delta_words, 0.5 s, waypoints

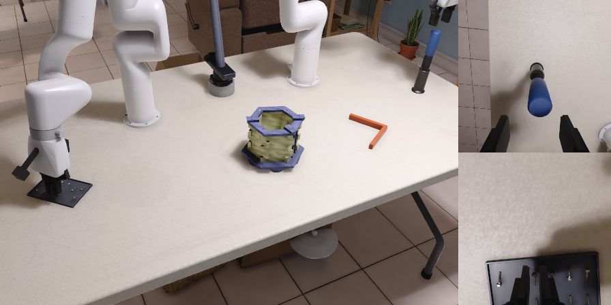R -472 765 835, -8 98 -19, -91 1 41, 11. L 733 528 1437, 0 100 0, -86 0 -51, 56. Camera 1572, 0 62 79, 100 0 0

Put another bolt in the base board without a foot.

R left 1 down 20 near 2 tipaway 0 L right 0
